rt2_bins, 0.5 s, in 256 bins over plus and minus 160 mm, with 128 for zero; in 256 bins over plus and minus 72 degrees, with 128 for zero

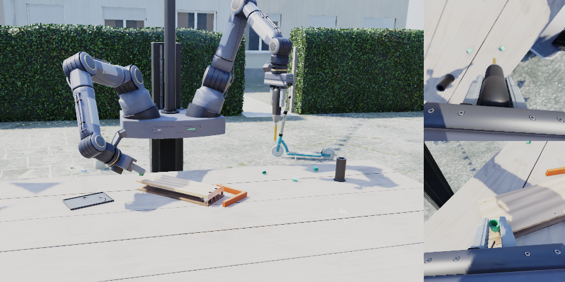R 438 -188 76, -43 72 -55, 86 51 0, 17. L 375 371 305, 0 0 -100, -88 -47 0, 36. Base. Camera 1902 -309 538, -94 25 -23, 25 97 2

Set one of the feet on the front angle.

0 128 128 122 126 128 128 233 128 128 128 128 128 128 210 128 128 128
